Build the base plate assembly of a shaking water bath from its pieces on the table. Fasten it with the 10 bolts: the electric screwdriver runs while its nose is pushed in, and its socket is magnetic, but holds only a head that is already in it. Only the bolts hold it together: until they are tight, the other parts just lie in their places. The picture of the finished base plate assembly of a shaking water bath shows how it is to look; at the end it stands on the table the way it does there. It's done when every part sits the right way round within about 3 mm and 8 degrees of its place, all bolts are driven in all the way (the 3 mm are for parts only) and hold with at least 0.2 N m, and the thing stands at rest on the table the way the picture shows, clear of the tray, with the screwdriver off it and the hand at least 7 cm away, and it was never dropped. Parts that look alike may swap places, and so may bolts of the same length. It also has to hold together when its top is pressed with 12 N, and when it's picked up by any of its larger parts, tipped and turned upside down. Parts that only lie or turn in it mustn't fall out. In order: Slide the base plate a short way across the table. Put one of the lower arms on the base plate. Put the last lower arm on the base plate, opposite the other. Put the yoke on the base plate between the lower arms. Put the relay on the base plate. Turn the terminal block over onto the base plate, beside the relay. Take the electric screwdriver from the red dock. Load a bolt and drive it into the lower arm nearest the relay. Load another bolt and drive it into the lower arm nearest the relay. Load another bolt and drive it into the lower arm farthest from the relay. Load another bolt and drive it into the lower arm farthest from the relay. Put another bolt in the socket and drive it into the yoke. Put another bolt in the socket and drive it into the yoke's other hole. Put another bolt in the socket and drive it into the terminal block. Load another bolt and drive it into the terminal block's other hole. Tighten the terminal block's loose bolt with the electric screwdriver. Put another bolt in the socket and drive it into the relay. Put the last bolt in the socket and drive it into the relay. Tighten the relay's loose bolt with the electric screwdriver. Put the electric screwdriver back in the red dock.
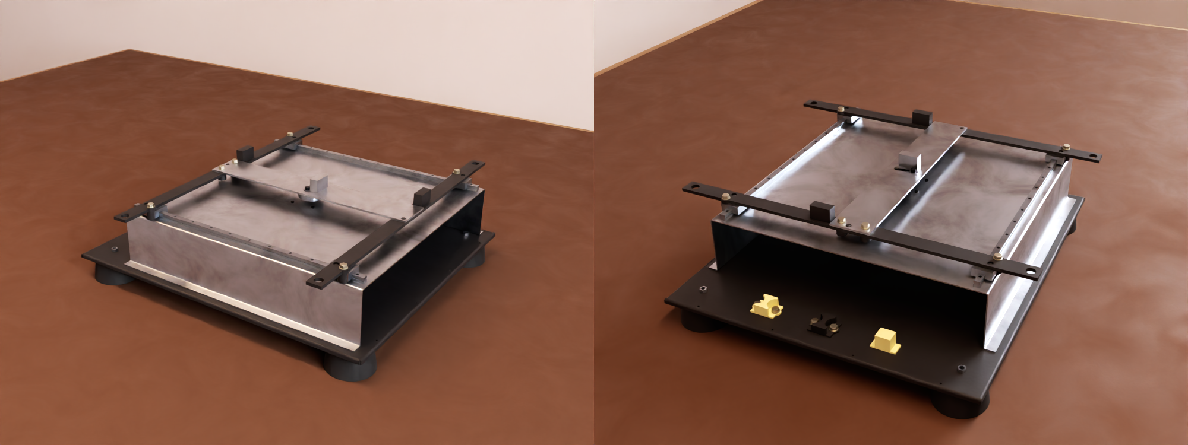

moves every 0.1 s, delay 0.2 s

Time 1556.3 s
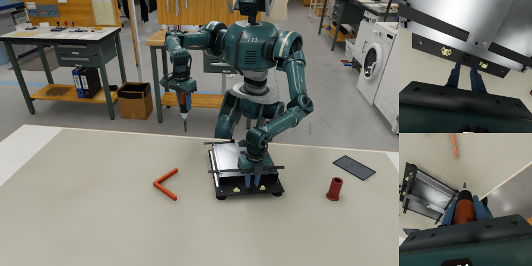C532 R483639517504600506422499562034e470588589 L548693456499600500598501521024e600636510

hold
hold
hold
hold
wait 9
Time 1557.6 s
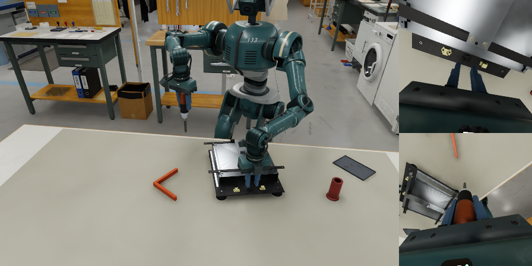C532 R483639517504600506422499562034e470588589 L548693456499600500598501521024e600636510

hold
hold
hold
hold
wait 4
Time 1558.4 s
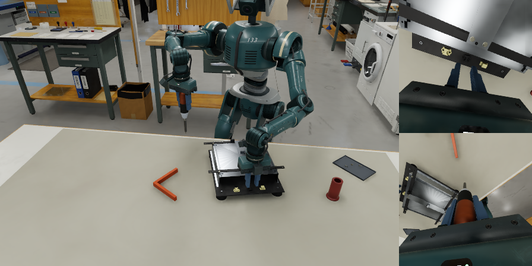C532 R483639517504600506422499562034e470588589 L548693456499600500598501521024e600636510

hold
hold
hold
hold
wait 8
